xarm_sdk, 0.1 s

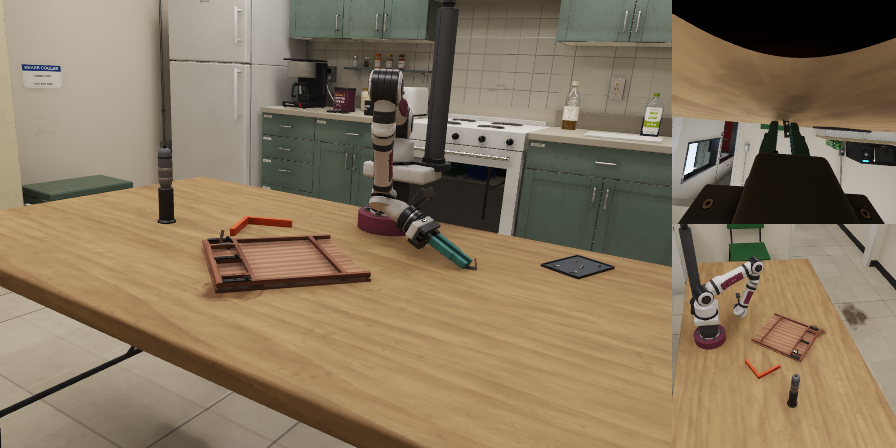R 184 286 16, 4 90 -44, -100 4 0, 16. Camera 1334 661 406, -82 -51 -26, -54 84 5
arm.set_servo_cartesian([184.2, 286.0, 15.6, 179.4, 64.1, -93.1])
arm.set_gripper_position(173)

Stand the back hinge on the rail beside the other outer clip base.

arm.set_servo_cartesian([185.1, 285.6, 12.7, 179.4, 64.1, -93.1])
